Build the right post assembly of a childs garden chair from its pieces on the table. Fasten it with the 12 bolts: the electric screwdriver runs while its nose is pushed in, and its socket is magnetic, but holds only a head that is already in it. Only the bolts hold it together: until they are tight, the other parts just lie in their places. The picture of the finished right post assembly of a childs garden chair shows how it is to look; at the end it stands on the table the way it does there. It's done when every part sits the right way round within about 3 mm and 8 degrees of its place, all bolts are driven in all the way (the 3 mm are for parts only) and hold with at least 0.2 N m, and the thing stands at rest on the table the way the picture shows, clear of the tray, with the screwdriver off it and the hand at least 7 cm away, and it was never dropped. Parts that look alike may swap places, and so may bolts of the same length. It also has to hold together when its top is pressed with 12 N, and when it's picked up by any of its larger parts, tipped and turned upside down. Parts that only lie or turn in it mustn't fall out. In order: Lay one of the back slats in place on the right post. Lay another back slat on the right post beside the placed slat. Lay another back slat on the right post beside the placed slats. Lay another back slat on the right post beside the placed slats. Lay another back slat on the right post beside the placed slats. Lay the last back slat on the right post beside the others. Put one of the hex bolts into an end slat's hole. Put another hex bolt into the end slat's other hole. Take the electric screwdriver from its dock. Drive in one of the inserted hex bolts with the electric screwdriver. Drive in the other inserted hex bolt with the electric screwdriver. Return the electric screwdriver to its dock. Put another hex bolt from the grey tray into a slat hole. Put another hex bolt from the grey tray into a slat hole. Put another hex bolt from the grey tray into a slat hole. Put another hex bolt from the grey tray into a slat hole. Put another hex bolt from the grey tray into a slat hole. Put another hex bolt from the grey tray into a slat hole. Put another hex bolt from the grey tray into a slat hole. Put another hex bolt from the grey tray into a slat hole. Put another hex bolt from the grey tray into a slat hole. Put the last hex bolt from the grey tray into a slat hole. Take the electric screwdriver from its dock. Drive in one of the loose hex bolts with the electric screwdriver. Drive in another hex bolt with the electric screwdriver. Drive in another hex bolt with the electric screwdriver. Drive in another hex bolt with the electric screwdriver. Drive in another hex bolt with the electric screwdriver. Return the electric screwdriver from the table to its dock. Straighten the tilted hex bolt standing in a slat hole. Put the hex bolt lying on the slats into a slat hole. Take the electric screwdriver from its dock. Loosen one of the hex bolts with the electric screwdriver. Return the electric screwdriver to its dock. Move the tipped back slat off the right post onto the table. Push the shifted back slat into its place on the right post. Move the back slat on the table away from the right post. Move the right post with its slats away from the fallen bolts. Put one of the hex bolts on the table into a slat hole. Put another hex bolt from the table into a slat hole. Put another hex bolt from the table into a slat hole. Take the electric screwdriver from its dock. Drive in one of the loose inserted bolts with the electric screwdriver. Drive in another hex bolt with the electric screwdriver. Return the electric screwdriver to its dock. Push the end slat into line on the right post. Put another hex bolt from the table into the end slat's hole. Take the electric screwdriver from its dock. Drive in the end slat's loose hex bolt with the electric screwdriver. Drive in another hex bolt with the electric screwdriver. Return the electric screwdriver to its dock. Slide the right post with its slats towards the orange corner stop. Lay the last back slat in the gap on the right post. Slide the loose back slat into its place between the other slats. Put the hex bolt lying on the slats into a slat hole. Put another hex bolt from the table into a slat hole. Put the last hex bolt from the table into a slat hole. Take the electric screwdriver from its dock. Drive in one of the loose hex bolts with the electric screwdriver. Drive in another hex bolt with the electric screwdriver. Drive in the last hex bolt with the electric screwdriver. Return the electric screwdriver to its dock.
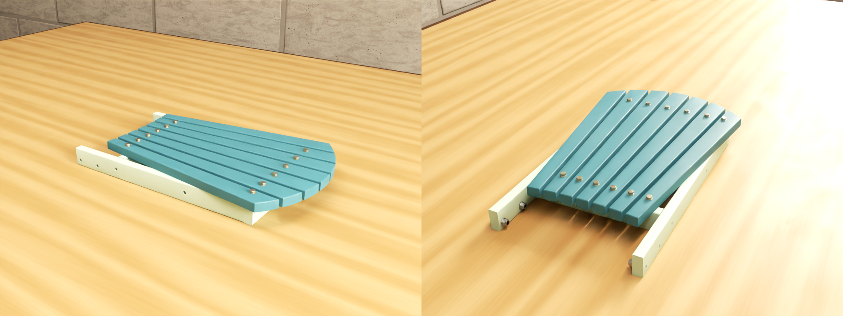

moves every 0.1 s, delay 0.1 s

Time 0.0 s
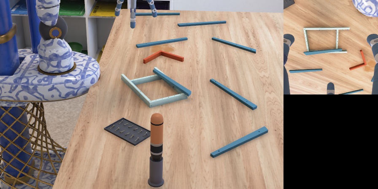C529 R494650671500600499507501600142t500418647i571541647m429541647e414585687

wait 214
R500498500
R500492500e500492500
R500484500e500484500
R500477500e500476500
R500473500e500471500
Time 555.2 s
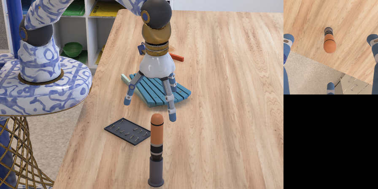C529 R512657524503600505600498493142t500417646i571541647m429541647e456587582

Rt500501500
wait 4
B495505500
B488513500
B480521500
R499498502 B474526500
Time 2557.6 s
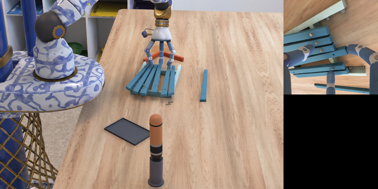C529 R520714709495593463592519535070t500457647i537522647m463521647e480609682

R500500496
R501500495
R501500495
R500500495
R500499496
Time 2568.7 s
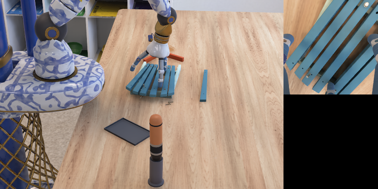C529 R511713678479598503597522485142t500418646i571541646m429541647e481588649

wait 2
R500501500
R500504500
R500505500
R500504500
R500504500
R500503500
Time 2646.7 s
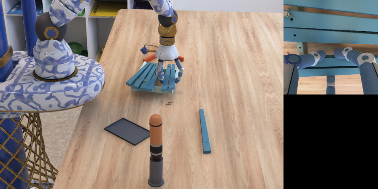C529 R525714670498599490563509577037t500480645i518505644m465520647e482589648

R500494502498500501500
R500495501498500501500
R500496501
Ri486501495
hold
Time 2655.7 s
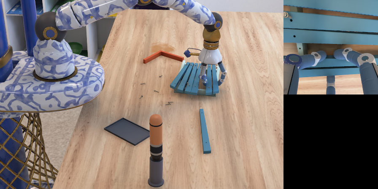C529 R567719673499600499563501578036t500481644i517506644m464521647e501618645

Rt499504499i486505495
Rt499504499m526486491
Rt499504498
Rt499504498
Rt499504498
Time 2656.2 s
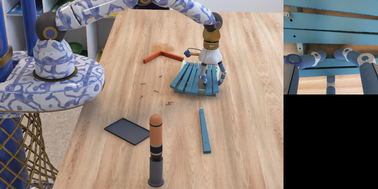C529 R567719673499600499563501578036t500482644i517506644m464521647e501618645

Rt499504499
Rt499504499
Rt499504498
Rt499504498
Rt499504498
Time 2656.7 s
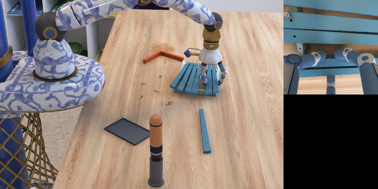C529 R567719673499600499563501578036t500482644i517506644m464521647e501618645

Rt499504499
Rt499503499
Rt499504498
Rt499504498m526486490
Rt499504498
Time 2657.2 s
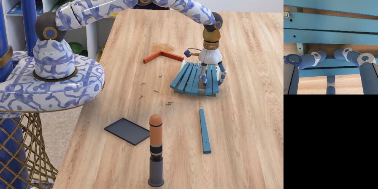C529 R567719673499600499563501578036t500481644i517506644m464521647e501618645

Rt499503499
Rt499503499
Rt499503499
Rt499504498
Rt499504498
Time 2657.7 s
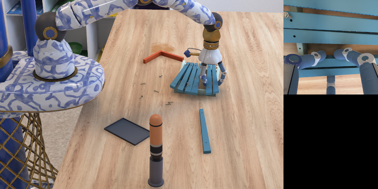C529 R567719673499600499563501578036t500481644i517506644m465521647e501618645

Rt499504499
Rt499503499
Rt499503499
Rt499503498
Rt499504498
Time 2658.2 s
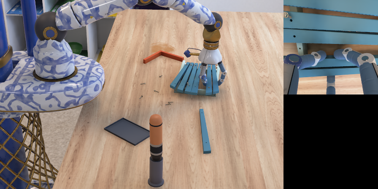C529 R567719673499600499563501578036t500481644i517506644m465521647e501618645

Rt499504499
Rt499503499
Rt499503499
Rt499503499
Rt499503499
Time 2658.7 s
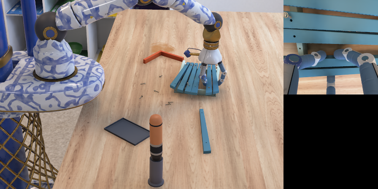C529 R567719673499600499563501578036t500481644i517506644m465521647e501618645

Rt499503499
Rt499504498
Rt499504498
R500500500t499503499
Rt499503499
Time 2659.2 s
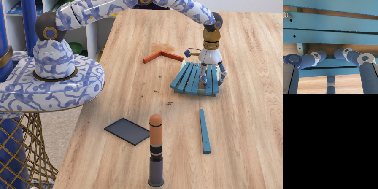C529 R567719673499600499563501578036t500481644i517506644m465521647e501618645

Rt499503499
Rt499503499
Rt499503499
Rt499503499
Rt499503499
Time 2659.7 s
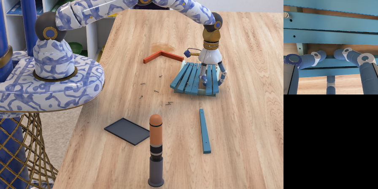C529 R567719673499600499563501578036t500481644i517506643m465521647e501618645

Rt499503499
Rt499503499
Rt499503499i492500497m520489494
Rt500501500i496501499m507496499
Rt500499500i500501500m499500500
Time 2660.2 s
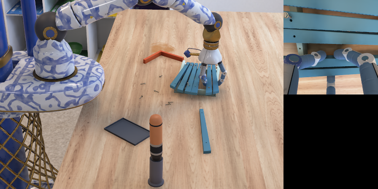C529 R567719673499600499563501578036t500481644i517505643m464521647e501618645

Rt500499500i501501500m499501500
Rt500498500i501502500
hold
Rt500497500i502502500m499501500
Rt500486501i512510502m494503500
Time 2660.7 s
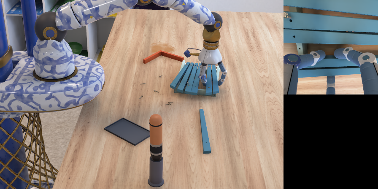C529 R567719673499600500563501578041t500479645i519506644m462522647e501618645

Rt500482501i515513502m494503499
Rt500486501i511511502m497501499
Rm499501500
Rt500495501i506504501m496502500
Rt500494501i506504501
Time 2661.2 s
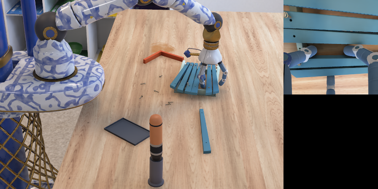C529 R568719673499600500563501578068t500461646i533519646m457525647e501618645

Rt500493501i507504501m495503500
Rt500495500i505503500m498501500
Rm501500500
Rm503499500
Rm504498500
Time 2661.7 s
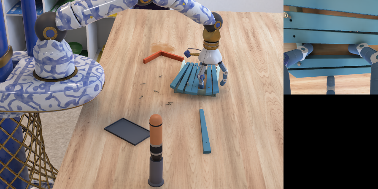C529 R567719673499600500563501578082t500453647i541523647m453527647e501618645

R500499500m504498500
R500496500m504497500
R500492500
R499488500
R499484500t500497500i503502500m498501500
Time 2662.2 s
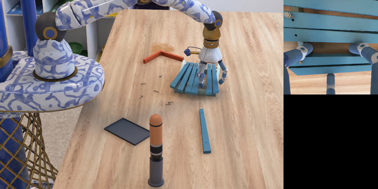C529 R567716673500600500563501578079t500453647i541523647m459524647e501616645

R500479500t500491500i507505500m493504500
R498476502t500497500i502501500m498501500
R494472508500501500500t500495500i505503500m495503500
R488470514500502500500m498502500
R484470517500502500500t500492500i508504500m493504500
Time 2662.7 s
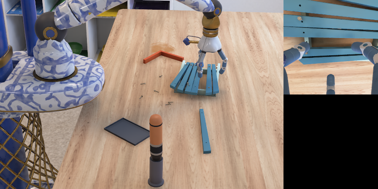C529 R565703676500600500564500577092t500446647i547527647m453527647e496608645

R483474518500503501500t500488500i511506500m489506500
R485478517t500485500i514508500m486508500
R487481515500502501500t500483500i515509500m485509500
R489484512t500483500i514508500m486508500
R491487509500501500500t500490500m491505499
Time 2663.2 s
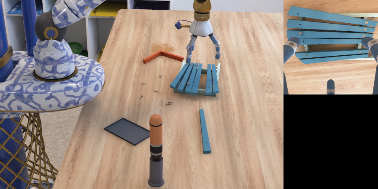C529 R557692684500600499567501574139t500422647i567539647m433539647e490599648

R495493506
Rt500499500
hold
hold
hold
hold
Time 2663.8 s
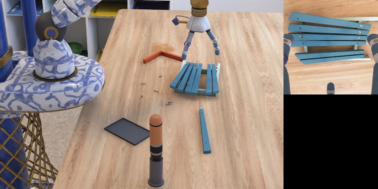C529 R556690685500600499567501574142t500418647i571541647m430541646e489597649

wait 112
R498501498500497499500t500505500i496498500m505497501
R492503493499490497500
R486506487497482495500t500508499i493496499m508496500
R483507484495477493500t500509499i492496499m503498499
R483508483495476493500t500510499i491495499m505497499
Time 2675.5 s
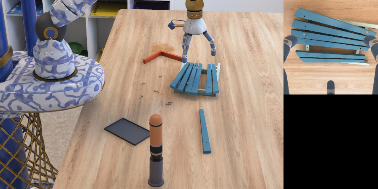C529 R551693680507600497549499587129t500427647i563536647m437536647e485591646

R482508483494476494500t500508500i491495500m508495500
R481509483493476494500t500506500i495497500m511494500
R481509483492476494500t500506500i495497500m511494500
R481509483492476495500t500506500i493496500m510494500
R482509484491476495500t500507500i490494500m509494500
